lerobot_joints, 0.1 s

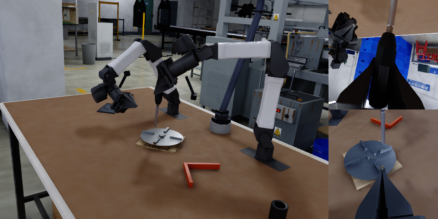R joints -4 30 98 73 26 55, 388 -153 133, -9 91 -41, 97 18 19, 1. L joints 44 -2 98 27 88 0, 375 -9 228, 58 -60 -56, 71 71 -2, 29. Camera 1032 922 531, -57 -76 -31, -81 58 6
{"right_j1.pos": -3.9, "right_j2.pos": 29.6, "right_j3.pos": 97.9, "right_j4.pos": 73.0, "right_j5.pos": 25.9, "right_j6.pos": 55.5, "right_grip.pos": 2, "left_j1.pos": 43.8, "left_j2.pos": -1.6, "left_j3.pos": 98.2, "left_j4.pos": 27.3, "left_j5.pos": 88.3, "left_j6.pos": 0.1, "left_grip.pos": 38}

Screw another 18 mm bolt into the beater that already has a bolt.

{"right_j1.pos": -3.9, "right_j2.pos": 29.6, "right_j3.pos": 97.9, "right_j4.pos": 73.0, "right_j5.pos": 25.9, "right_j6.pos": 55.5, "right_grip.pos": 0, "left_j1.pos": 44.8, "left_j2.pos": -3.6, "left_j3.pos": 100.5, "left_j4.pos": 18.5, "left_j5.pos": 84.1, "left_j6.pos": -1.4, "left_grip.pos": 24}
